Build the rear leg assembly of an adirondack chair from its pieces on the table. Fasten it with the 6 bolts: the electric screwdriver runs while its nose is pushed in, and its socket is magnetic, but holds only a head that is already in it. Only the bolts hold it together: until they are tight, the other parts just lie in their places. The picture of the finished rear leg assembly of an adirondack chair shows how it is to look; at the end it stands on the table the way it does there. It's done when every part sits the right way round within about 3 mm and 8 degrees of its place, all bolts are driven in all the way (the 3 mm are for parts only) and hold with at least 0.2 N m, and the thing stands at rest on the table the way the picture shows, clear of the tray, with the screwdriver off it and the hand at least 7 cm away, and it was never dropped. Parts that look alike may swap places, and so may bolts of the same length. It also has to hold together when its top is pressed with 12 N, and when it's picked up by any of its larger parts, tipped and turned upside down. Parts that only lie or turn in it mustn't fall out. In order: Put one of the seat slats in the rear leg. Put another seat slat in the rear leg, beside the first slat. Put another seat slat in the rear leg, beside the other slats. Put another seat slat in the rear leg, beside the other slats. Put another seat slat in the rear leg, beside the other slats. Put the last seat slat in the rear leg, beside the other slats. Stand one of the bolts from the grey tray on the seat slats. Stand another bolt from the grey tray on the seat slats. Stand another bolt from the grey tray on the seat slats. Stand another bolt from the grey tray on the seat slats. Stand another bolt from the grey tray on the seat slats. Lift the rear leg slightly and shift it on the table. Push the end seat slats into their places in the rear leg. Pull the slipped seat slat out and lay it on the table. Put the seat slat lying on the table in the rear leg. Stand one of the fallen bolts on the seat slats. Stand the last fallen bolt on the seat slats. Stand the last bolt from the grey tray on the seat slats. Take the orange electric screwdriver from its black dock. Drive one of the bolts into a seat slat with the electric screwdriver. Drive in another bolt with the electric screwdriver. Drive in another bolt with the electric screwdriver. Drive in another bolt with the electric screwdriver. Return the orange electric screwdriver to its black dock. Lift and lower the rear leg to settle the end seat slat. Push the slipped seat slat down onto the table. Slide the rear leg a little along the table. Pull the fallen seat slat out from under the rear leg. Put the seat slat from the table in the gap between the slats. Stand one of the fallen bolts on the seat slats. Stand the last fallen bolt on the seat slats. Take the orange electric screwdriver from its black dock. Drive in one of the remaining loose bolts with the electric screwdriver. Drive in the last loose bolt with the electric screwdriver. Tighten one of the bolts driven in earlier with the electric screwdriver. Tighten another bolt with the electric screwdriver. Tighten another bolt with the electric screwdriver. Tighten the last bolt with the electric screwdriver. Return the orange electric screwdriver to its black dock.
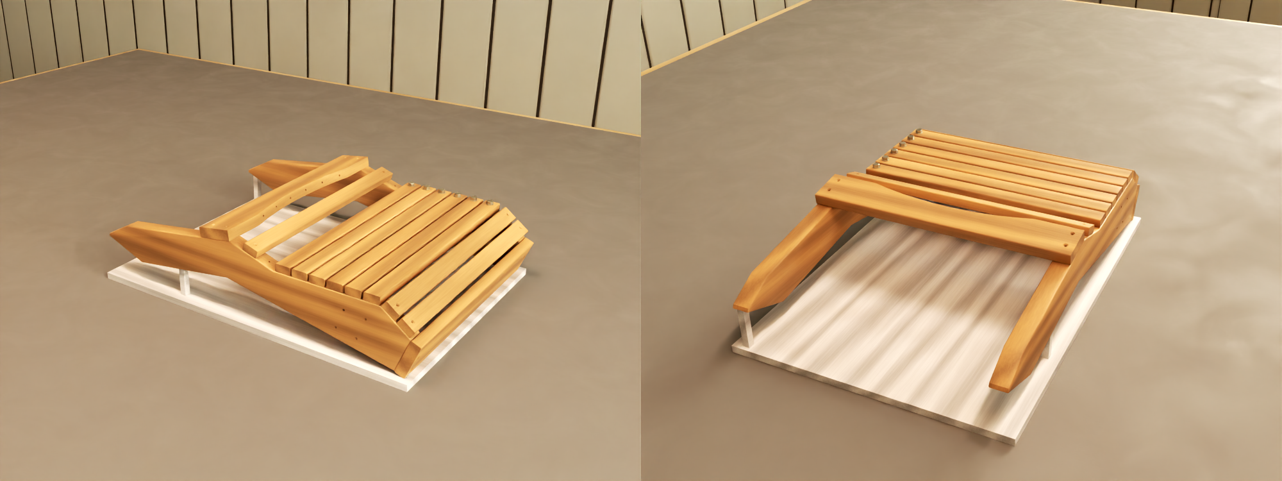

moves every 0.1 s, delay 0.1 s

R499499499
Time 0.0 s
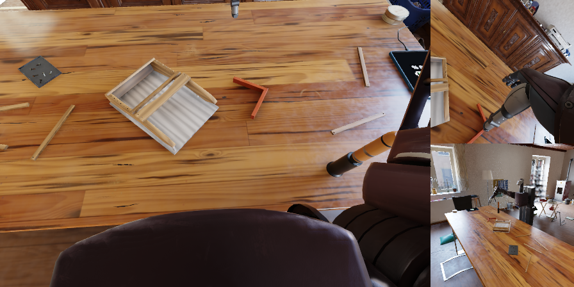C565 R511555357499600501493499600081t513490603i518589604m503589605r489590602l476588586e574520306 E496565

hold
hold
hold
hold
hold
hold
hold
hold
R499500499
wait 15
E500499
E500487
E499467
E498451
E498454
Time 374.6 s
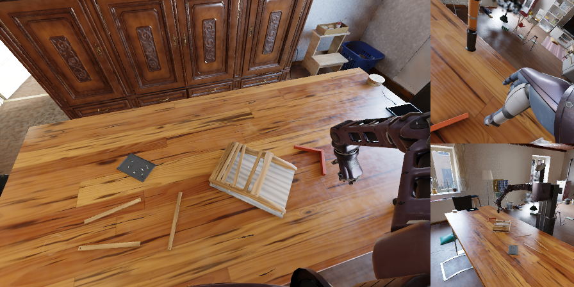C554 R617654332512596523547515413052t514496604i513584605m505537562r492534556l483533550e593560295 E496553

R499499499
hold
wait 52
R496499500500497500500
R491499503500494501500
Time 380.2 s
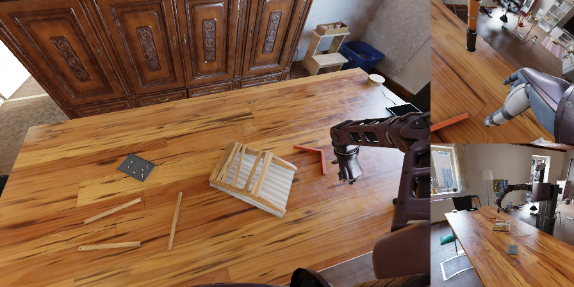C554 R617654332512596523547515413053t513495604i513584605m505537562r492534556l483533550e593560295 E496553

R485499505500490501500
R480499508499486500500
R479499508499484500500
R482499506500486500500
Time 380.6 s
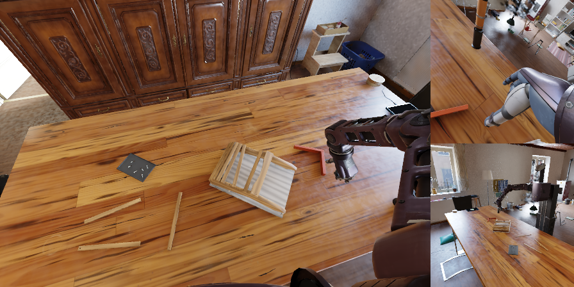C554 R612654333508597524557515420053t513495604i513584605m505537562r492534556l483533550e592559296 E496553

R481503502500488501500e503504496
R480505500499490502500e514520484
R485500502501490500500e520527476
R486495507502487498500
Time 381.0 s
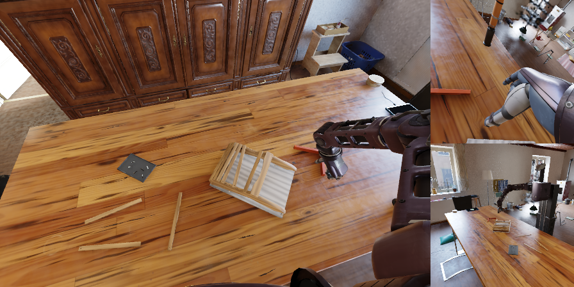C554 R604656335503597524570515431053t513495604i513584605m505537562r492534556l483533550e594561294 E496553

R481494510502484498500e504506495
R472498511501481500500
R471498511500481500500
R472498511500482500500
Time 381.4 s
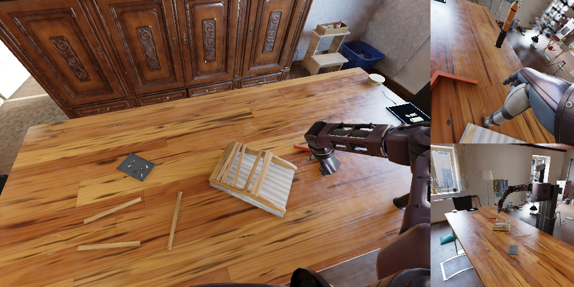C554 R597652338499597526583515446053t513495604i513584605m505537562r492534556l483533550e596564291 E496553

R472500510500484500500
R470502511501486501500
R467502511501488501500
R465502512500489501500
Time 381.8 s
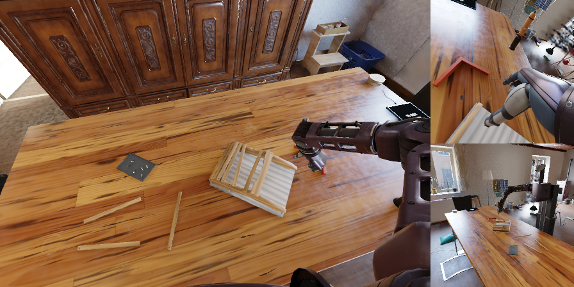C554 R586652343493597525593515466053t513495604i513584605m505537562r492534556l483533550e593565294 E496553

R465501511500490501500
R466501511500490500500
R467501511501490500500
R467502512500490501500
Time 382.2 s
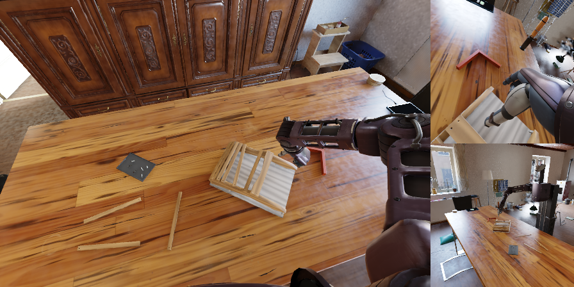C554 R573653347489596524597516480053t513495604i513584605m505537562r492534556l483533550e587566299 E496553

R467502512500489501500e480502511
R467502512500489501500
R466502512501490500500
R465503512501490501500
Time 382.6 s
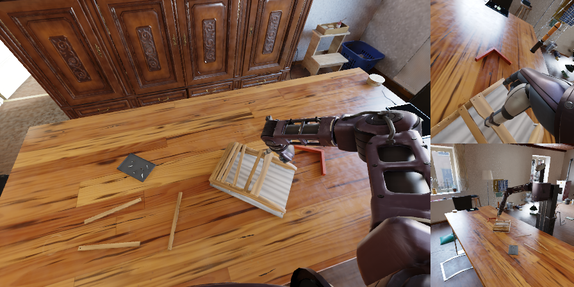C554 R560656352485596522598517494053t513495604i513584605m505537562r492534556l483533550e579569303 E496553

R465502512500490501500
R465501512500490501500
R465501513500490500500e474503510
R465501513500490500500
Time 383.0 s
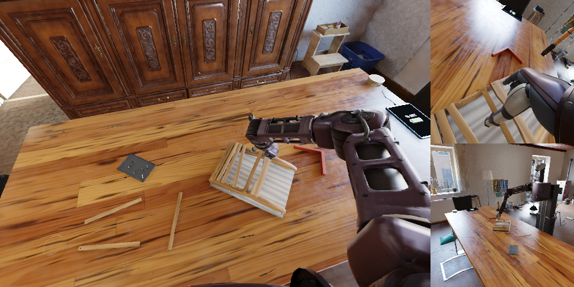C554 R547657357481596520598518507053t513495604i513584605m505537562r492534556l483533550e570572307 E496553

R466501513500490501500
R467502512501490501500
R470504511501491501500
R475507509500493500500
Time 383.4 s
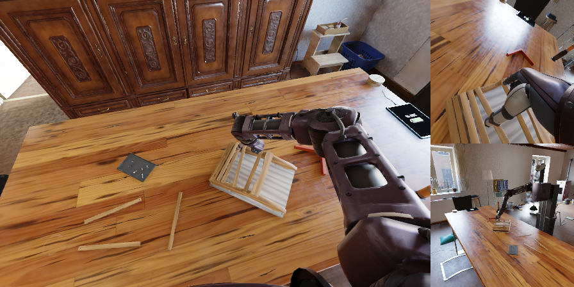C554 R534657362478596517596519520053t513495604i513584605m505537562r492534556l483533550e561573310 E496553

R480509507500495500500
R488510503501497500500
R494508500
R499505499
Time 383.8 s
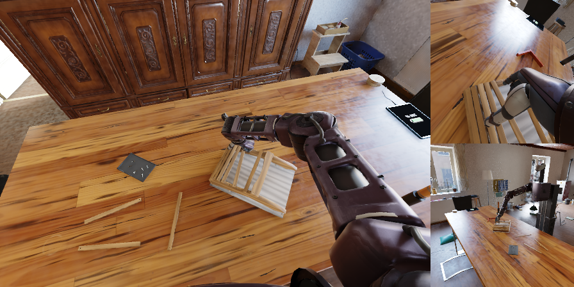C554 R526661365476596515594519528053t513495604i513584605m505537562r492534556l483533550e553577310 E496553

R499502499
R499500500500500500500
hold
hold
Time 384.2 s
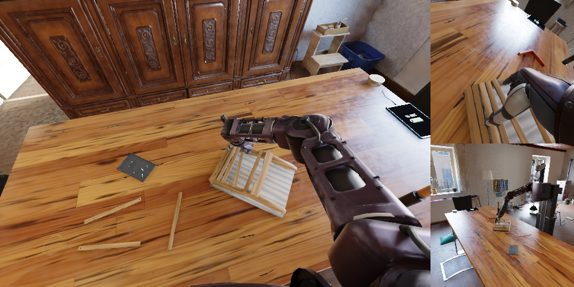C554 R526662365476596515594519528053t513495604i513584605m505537562r492534556l483533550e552578310 E496553

hold
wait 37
R500501499
R501503499500500501500
R502507499
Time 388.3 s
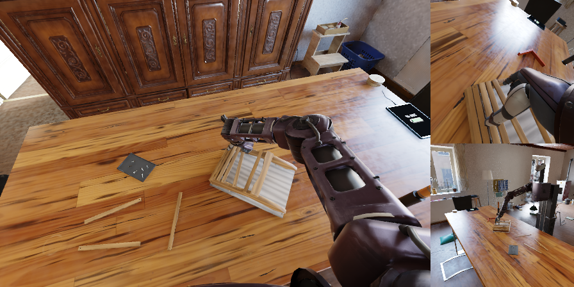C554 R526663365476596515594519528053t513495604i513584605m505537562r492534556l483533550e552578310 E496553

R502509499499501501500
R501510499
R499509499
R499506500
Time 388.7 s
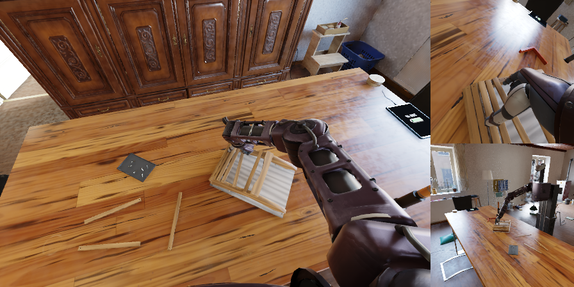C554 R527666365475596514594521527053t513495604i513584605m505537562r492534556l483533550e551581309 E496553

R499503500
R499501499
hold
hold
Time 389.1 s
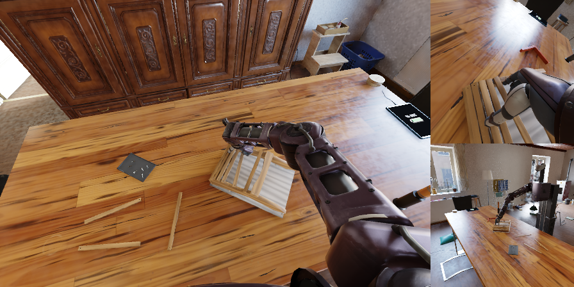C554 R527668365475596514594521527053t513495604i513584605m505537562r492534556l483533550e549582308 E496553

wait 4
R498499499
R497499499
hold
R497499499e497497501
R497499499
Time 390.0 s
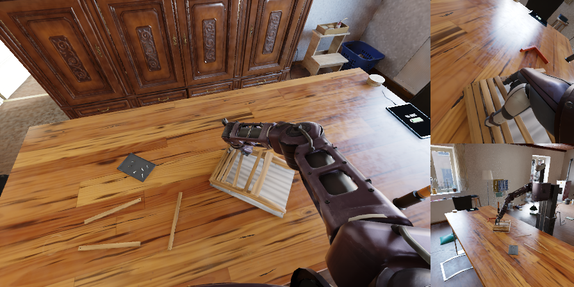C554 R526668365475596515594521527053t513495604i513584605m505537562r492534556l483533550e549582308 E496553

R496499499
hold
hold
hold
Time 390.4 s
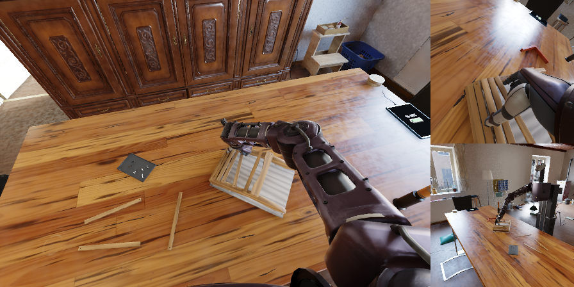C554 R525668365475596515594521527053t513495604i513584605m505537562r492534556l483533550e548582309 E496553

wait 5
R499498498
R499497498
R500494499
R501491499
R500487499
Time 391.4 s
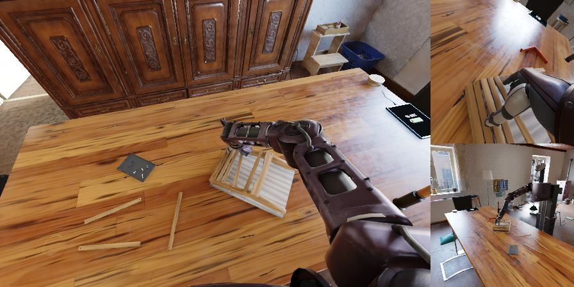C554 R525667365475596515594520527053t513495604i513584605m505537562r492534556l483533550e549581309 E496553

R499485499
R499488499
R499492499
hold
